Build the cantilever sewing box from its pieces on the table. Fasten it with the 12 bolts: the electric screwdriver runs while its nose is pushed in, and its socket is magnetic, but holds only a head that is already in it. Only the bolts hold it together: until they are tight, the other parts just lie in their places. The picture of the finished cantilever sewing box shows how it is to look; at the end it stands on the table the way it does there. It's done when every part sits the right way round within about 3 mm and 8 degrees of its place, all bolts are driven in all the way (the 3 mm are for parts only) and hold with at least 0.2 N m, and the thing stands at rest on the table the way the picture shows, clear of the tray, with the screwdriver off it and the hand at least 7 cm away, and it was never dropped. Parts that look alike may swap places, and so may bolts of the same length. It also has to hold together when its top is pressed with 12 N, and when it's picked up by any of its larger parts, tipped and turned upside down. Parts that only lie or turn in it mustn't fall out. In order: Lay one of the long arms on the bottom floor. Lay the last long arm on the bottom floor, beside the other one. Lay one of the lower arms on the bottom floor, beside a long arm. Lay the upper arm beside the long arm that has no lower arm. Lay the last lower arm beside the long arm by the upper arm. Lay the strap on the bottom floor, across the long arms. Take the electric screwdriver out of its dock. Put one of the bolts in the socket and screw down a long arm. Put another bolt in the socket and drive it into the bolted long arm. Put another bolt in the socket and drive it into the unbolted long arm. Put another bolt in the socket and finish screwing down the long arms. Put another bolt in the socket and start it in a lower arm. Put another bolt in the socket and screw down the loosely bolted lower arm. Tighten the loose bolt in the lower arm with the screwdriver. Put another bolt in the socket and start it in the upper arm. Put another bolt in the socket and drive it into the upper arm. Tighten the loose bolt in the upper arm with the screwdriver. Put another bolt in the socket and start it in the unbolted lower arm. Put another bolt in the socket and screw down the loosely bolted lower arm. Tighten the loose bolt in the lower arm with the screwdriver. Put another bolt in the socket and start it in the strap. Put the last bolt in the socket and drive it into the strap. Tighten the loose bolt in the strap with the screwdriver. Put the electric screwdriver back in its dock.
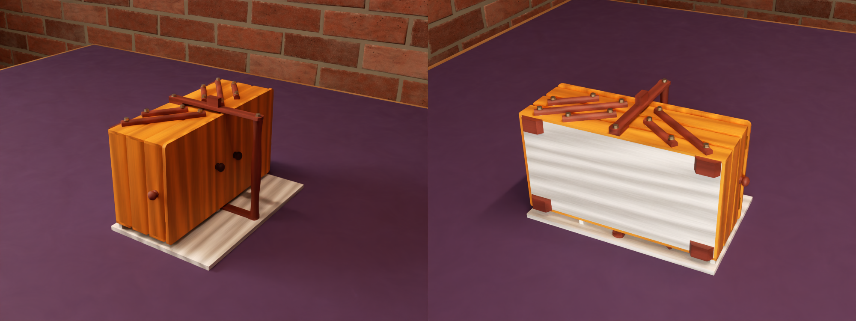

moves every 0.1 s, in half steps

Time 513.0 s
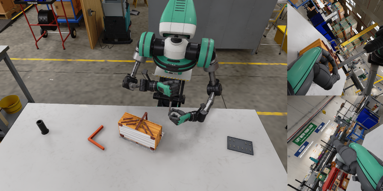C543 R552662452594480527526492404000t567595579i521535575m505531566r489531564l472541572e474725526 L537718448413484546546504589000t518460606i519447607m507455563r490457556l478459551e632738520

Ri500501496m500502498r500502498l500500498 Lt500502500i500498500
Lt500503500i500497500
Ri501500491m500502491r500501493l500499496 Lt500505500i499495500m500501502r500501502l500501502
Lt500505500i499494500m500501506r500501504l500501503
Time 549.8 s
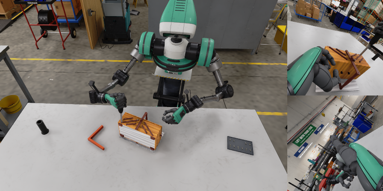C543 R481671438594482527526491404000t567595579i521534572m505530562r489529560l472539570e459710523 L527719439415546524530505595004t517467606i518439607m507456574r490459566l478461560e641725499

hold
hold
hold
hold
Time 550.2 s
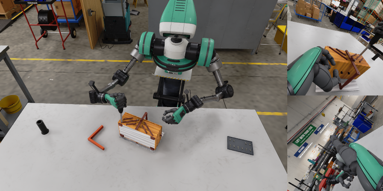C543 R481671438594482527526491404000t567595579i521534572m505530562r489529560l472539570e459710523 L527719439415546524530505595004t517467606i518439607m507456574r490459566l478461560e641725499

hold
hold
hold
hold
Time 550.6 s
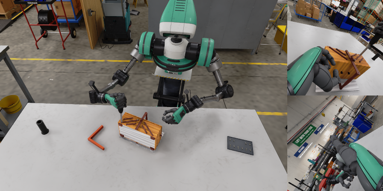C543 R481671438594482527526491404000t567595579i521534572m505530562r489529560l472539570e459710523 L527719439415546524530505595004t517467606i518439607m507456574r490459566l478461560e641725499

hold
hold
hold
hold
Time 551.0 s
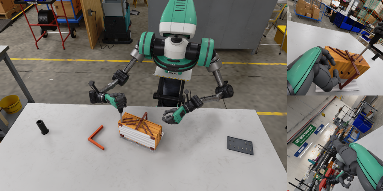C543 R481671438594482527526491404000t567595579i521534572m505530562r489529560l472539570e459710523 L527719439415546524530505595004t517467606i518439607m507456574r490459566l478461560e641725499

hold
hold
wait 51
L505498497
R500504500 L515492493
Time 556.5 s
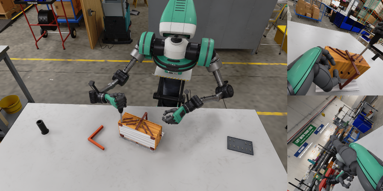C543 R481671438594482527526491404000t567595579i521534572m505530562r489529560l472539570e459710523 L528718439415546524530505595004t517467606i518439607m507456574r490459566l478461560e641725499

R500500500 L530492488501496497500
R500498500 L548498480500488493500
R500494500 L567506471501480486500
R498490501 L578514463499474479500t500497499i500503499m500500499r500500499l501500499
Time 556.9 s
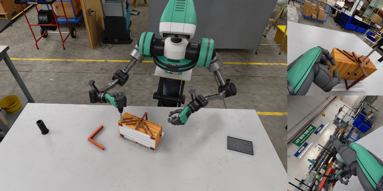C543 R481670438594482527526491404000t567595579i521534572m505530562r489529560l472539570e459710523 L537718434416551518522503597004t517467606i518439607m507456574r490459566l478461560e647722500

R498488501 L584520460499470475500t501493497i501506497m500500497r500500497l501500497
R499484503 L586522461498470473500t501489495i502510495
R504482502 L589522466499470475500t501492497i501507497m500500497r500500497l501499497
R506480501 L593522471500470477500i501504499m500500497r500500497l501499497
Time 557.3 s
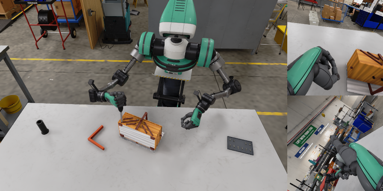C543 R481668438594480527526492404000t567595579i521534572m505530562r489529560l472539570e459709523 L555723426424565500502502600000t518459603i519447604m507456571r490459563l479461556e655718504

R521478504500498500500 L592522474501470476500t499506503i499495504m499500502r500500502l500500503
R548478510 L592522478504472476500t499506503m499500502r500500504
R576480517500496500500 L594520482505472478500r500500504
R593480520500494500500 L597518485505474478500m500500502
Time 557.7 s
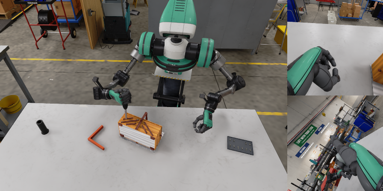C543 R490663440594480528527492404000t567595579i521534572m505530562r489529560l472539570e461712523 L575728420437576487481501598000t517464606i519442608m506456572r490460565l479461559e662714508

R600482521500494500500e517524508 L597518490505474478500
R600482521500494500500 L596522492506474480500
R597482520500494500500 L596526495509474480500m500500501e530466519
R597482520500496500500 L595526498509474480500
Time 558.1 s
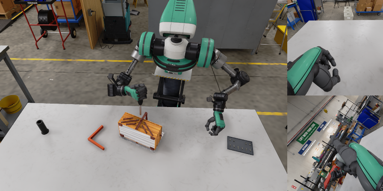C543 R510660444592479533532492406000t567595579i521534572m505530562r489529560l472539570e465717524 L596733418451585481464500593000t517464606i519442608m506457574r490459566l479461559e668707513

R597482520500496500500 L593528502509474480500
R599482519500494500500 L592532509510474482500
R599482519498494501500 L593534513513474483500
R597482520498494501500 L592536516513476483500
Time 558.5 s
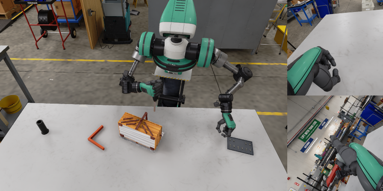C543 R531656449591479536535491407000t567595579i521534572m505530562r489529560l472539570e470719522 L616739420466592480447499585000t517464606i519441608m506457574r490459566l479461559e673703518

R595482521 L590536517513476483500e514484522
R587482519500496500500 L591536519513476483500
R571486515 L586536517511476484500
R544496510501498502500 L573540516510480486500
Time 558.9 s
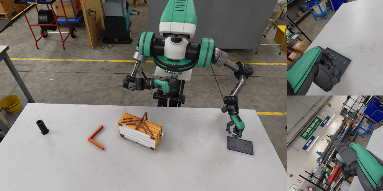C543 R549653453589478540539491408000t567595579i521534572m505530562r489529560l472539570e476720520 L635747423480597483433500575000t517464606i519441608m506457574r490459566l479461559e675701523

R520502506 L551540511508486490500
R507502503 L524534504
L504526502e501502497
R498500501498500501500
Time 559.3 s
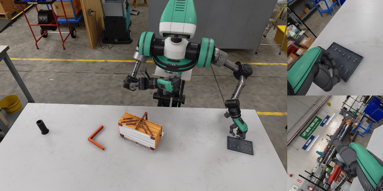C543 R551654453589479540539492408000t567595579i521534572m505530562r489529560l472539570e477720519 L642754425485598485429500570000t517464606i519441608m506457574r490459566l479461559e675702524

hold
hold
R501498502
R501498502e496496500 L500500500
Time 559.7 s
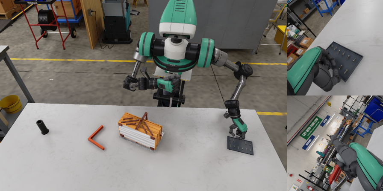C543 R551654453589479540539491408000t567595579i521534572m505530562r489529560l472539570e477720519 L642755425485598485429500570000t517464606i519441608m506457574r490459566l479461559e675701524

hold
hold
hold
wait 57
L499506498500496500500
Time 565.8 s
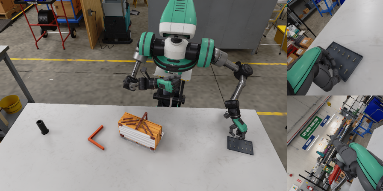C543 R551654453589479540539491408000t567595579i521534572m505530562r489529560l472539570e476720519 L642755425485598485429500570000t517464606i519441608m506457574r490459566l479461559e675701523

L499516494500492500500
L498526492500488500500
L495530491500486500500
L497524495
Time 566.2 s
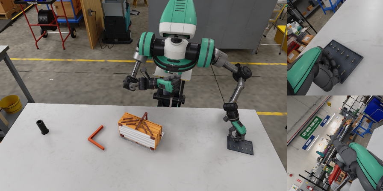C543 R551654453589479540539491408000t567595579i521534572m505530562r489529560l472539570e476720519 L641760423487598485424500565000t517464606i519441608m506457574r490459566l479461559e673705521

L498516497497496499500
hold
L499506503500500500500
Lt500501501
hold
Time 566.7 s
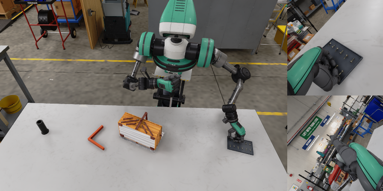C543 R551654453589479540539491408000t567595579i521534572m505530562r489529560l472539570e476720519 L641761423487598483423501563000t517464606i519442607m506457574r490459566l479461559e672706520

hold
Lt500502502
Li499499501
Li499500501
Lt500501500i500501500
Lt501498499i501503499m500500498r500500499l500500499
Lt501496498i501504498m500500497r500500497l500500497
Lm500500497l501500497
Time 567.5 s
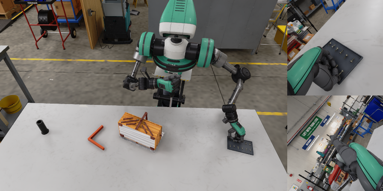C543 R551654453589479540539491408000t567595579i521534572m505530562r489529560l472539570e476720519 L641761423487598483423501563000t518462604i519445606m506457572r490459564l479461557e672706520

L498504501i500502499m500500497r500500497
Lm500500497r500500497l501499498
Lt499499500i500501500m500500497l500500498
Lt499499500i500501500m500500497r500500497l500500498
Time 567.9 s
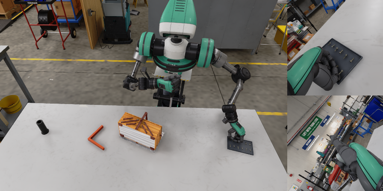C543 R551654453589479540539491408000t567595579i521534572m505530562r489529560l472539570e476720519 L641762423487598483423500563000t519460604i519446606m506457568r490460561l479461555e671707520

Lt499498500m500500497l500500498
Li500502500m500500497r500499497l500499498
Lt500498500m500500497l500499498
Lm500499498r500499498
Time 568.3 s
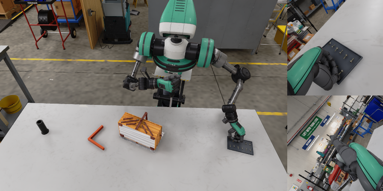C543 R551654453589479540539491408000t567595579i521534572m505530562r489529560l472539570e476720519 L641761422487598483422501563000t518460604i519446606m506456564r490459558l479460552e671707520

Lm500499498r500499498l500499499
Lm500499499l500499499
Li500503499r500499499
Lr500499499
Lt500497499
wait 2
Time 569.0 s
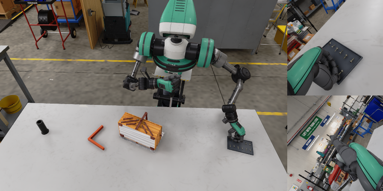C543 R551654453589479540539491408000t567595579i521534572m505530562r489529560l472539570e476720519 L641761422487598483423501563000t518460605i519446606m506455563r490457556l478459551e672707520

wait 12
L499500503t500496499i501504499
Ri501502494m500502496r500501497 L499488503t500496498i501504498
Ri500502495 L494474499499502503500t500495498
Rm500502497 L480460494497506507500i501505498
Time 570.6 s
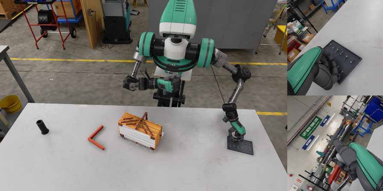C543 R551654453589479540539491408000t567595579i521534572m505530562r489529560l472539570e476720519 L640758422486598483423500564000t518459605i519446607m506455563r490457556l478459551e672706520

Ri500502496r500501498 L459456487493514511500e504490495
L435458479487522517500
Rl500500498 L420462474483528522500
L413466474482530525500
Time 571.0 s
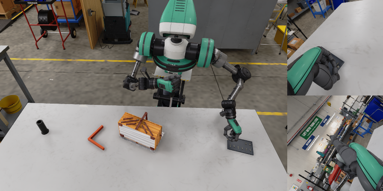C543 R551654453589479540539491408000t567595579i521534573m505530562r489529560l472539570e476720519 L628751418473594479433497574000t518460606i520447607m506455563r490457556l478459551e672706519

L414466471482528525500
L412468472482528525500e485514483
L413468474482530525500t501495497
L412468479484532527500
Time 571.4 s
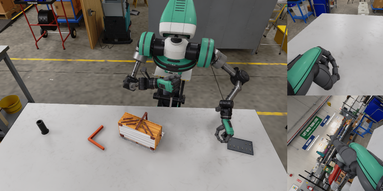C543 R551654453589479540539491408000t567595579i521534573m505530562r489529560l472539570e476720519 L607743412450583476453497588000t518460606i520447607m506455563r490457556l478459551e669709516

L409468486486532530500
L407470494487532532500
L409474502489534532500
L410476511492536536500
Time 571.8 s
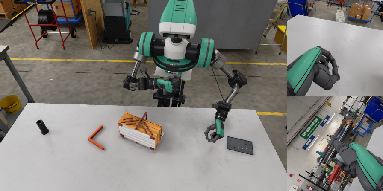C543 R551654453589479540539491408000t567595579i521534573m505530562r489529560l472539570e476720519 L587736411429568484475497597000t518460606i520447607m506455563r490457556l478459551e665713513

L411476520494536536500
L411480527495536538500
R500500500500502500500 L411482531498538539500
R501506497500510500500 L413484535501538539500i500504497
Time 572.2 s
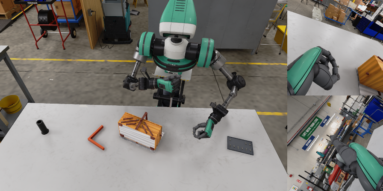C543 R551654453590478539538491408000t567595579i521534573m505530562r489529560l472539570e476720519 L568731417412547504503496600000t518460606i520447607m506455563r490457556l478459551e661715509

R502514496498518501500 L418482539503540543500
R501520494498524501500 L424482549508544544500
R501520494500526500500 L433480555512546547500
R503522493501526502500 L442480562517548546500
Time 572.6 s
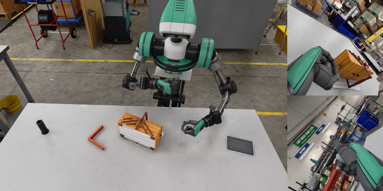C543 R552658451594478525524491403000t567595579i521534573m505530562r489529560l472539570e474723525 L554727427407521530530496595000t518460606i519447607m506455563r490457556l478459551e650724507

R503520493501526502500 L451482565518548545500
R501516494498524501500 L456482565517546543500
R501512497498518501500 L457484560516540537500
R502506499 L459486551513528525500
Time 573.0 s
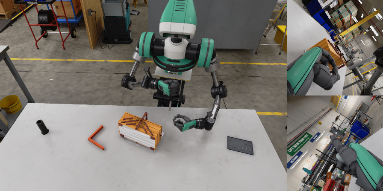C543 R552662449597479509507491401000t567595579i521534573m505530562r489529560l472539570e472726529 L543722442422486561562499579000t518460606i519447607m506455563r490457556l478459551e636732507

L463488539507514512500
L471492530503506505500
L479494520
hold
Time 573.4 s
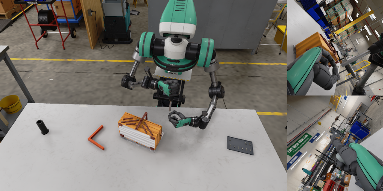C543 R552662449597479509507491401000t567595579i521534573m505530562r489529560l472539570e472726530 L538720448425482564565500576000t518460606i519447607m506455563r490457556l478459551e632734508

hold
L500498500
hold
hold
L501500502
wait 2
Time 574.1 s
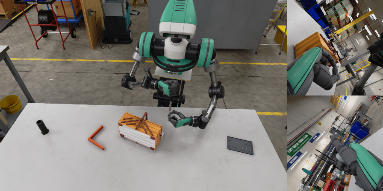C543 R552662449597479509507491401000t567595579i521534573m505530562r489529560l472539570e472726530 L538720448425482564565500576000t518460606i519447607m506455563r490457556l478459551e632734508

Li501504498
hold
hold
hold
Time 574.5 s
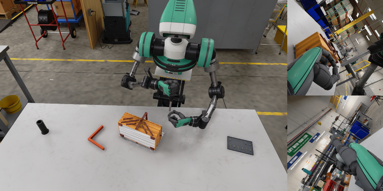C543 R552662449597479509507491401000t567595579i521534573m505530562r489529560l472539570e472726530 L538720448425482564565500576000t519459606i519447607m506455563r490457556l478459551e632734508

hold
Lt501494497
hold
hold
hold
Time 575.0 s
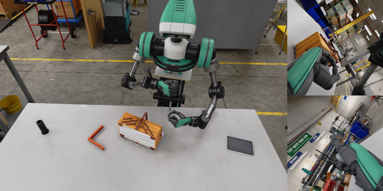C543 R552662449597479509507491401000t567595579i521534573m505530562r489529560l472539570e472726530 L538720448425482564565500576000t519459606i519447607m506455563r490457556l478459551e632734508

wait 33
L498498501499496506500
L497498502497494511500
L497498502498492515500
L497496502499490517500
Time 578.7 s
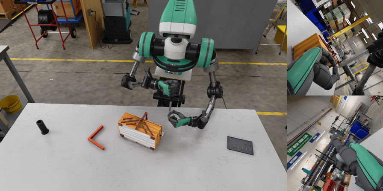C543 R552662449597479509507491401000t567595579i521534573m505530562r489529560l472539570e472726530 L538720448425479562563504578000t519459606i519447607m506455563r490457556l478459551e630736511

L497498502499490517500
L497496502499490517500
L498496501500494512500
hold
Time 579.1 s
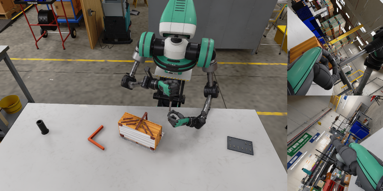C543 R552662449597479509507491401000t567595579i521534573m505530562r489529560l472539570e472726530 L537719448423470557556512582000t519459606i519447607m506455563r490457556l478459551e625739515

hold
hold
L498498501
hold
hold
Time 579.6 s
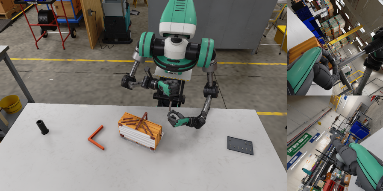C543 R552662449597479509507491401000t567595579i521534573m505530562r489529560l472539570e472726530 L537718448424469557556512582000t519459606i519447607m506455563r490457556l478459551e625739515

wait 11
Lt502494496
hold
hold
hold
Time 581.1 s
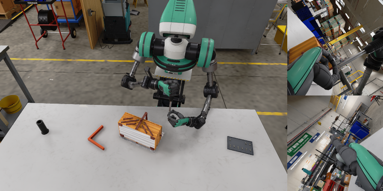C543 R552662449597479509507491401000t567595579i521534573m505530562r489529560l472539570e472726530 L537718448424469557556512582000t519459606i519447607m506455563r490457556l478459551e625739515

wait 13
Lt500494496
hold
hold
hold
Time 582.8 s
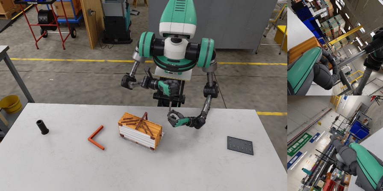C543 R552662449597479509507491401000t567595579i521534573m505530562r489529560l472539570e472726530 L537718448424469557556512582000t519459606i519447607m506455563r490457556l478459551e625739515

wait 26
L501498502499500498500
L502494503498500489500
L503492505498500485500
L502494503
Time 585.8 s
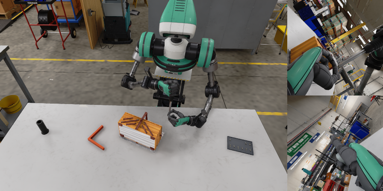C543 R552662449597479509507491401000t567595579i521534573m505530562r489529560l472539570e472726530 L537718448422474557557509582000t519459606i519447607m506455563r490457556l478459551e628738514

hold
L498496501
L500496500
L500498500
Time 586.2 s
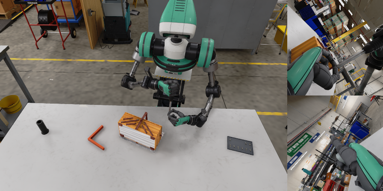C543 R552662449597479509507491401000t567595579i521534573m505530562r489529560l472539570e472726530 L537717448422475557557509582000t519459606i519447607m506455563r490457556l478459551e629738514

hold
L500500500
L500502500
L498504501
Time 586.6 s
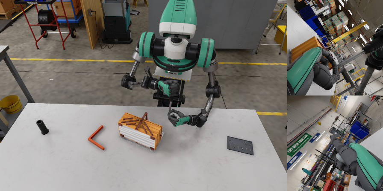C543 R552662449597479509507491401000t567595579i521534573m505530562r489529560l472539570e472726530 L537717448422475557557509582000t519459606i519447607m506455563r490457556l478459551e629738514

hold
hold
L501502502
hold
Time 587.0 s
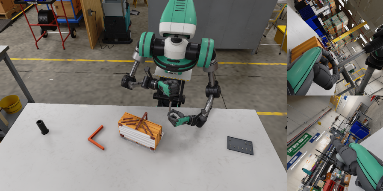C543 R552662449597479509507491401000t567595579i521534573m505530562r489529560l472539570e472726530 L537718448422475557557509582000t519459606i519447607m506455563r490457556l478459551e628738514

hold
L500500500
hold
hold
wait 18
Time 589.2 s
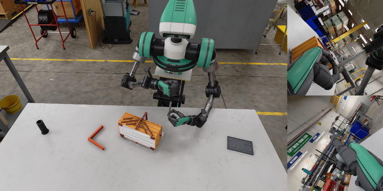C543 R552662449597479509507491401000t567595579i521534573m505530562r489529560l472539570e472726530 L537718448422475557557509582000t519459606i519447607m506455563r490457556l478459551e628738514

Li500503499
hold
hold
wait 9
Li501504498
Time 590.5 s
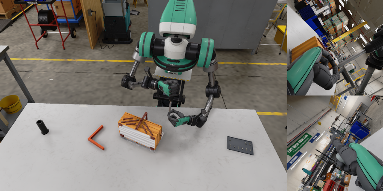C543 R552662449597479509507491401000t567595579i521534573m505530562r489529560l472539570e472726530 L537718448422475557557509582000t519459606i519447607m506455563r490457556l478459551e628738514

hold
hold
Ri500502500m500502502r500502501l500501499 Lt499495497i500503499
Ri500502499m500502501 Lt500498499i500501500
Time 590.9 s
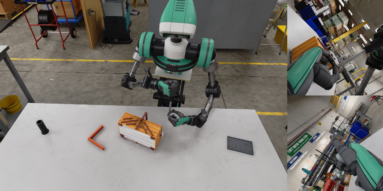C543 R552662449597479509507491401000t567595579i521534574m505530563r489529561l472539571e472726530 L537718448422475557557509582000t519459606i519447607m506455563r490457556l478459551e628738514

Rr500502500 Lt500501500i500499500
Rm500502498r500502499 Lt500502500
Lt500503500i500498500
Ri501500491m500502493r500501494l500499495 Lt500503500i499497500
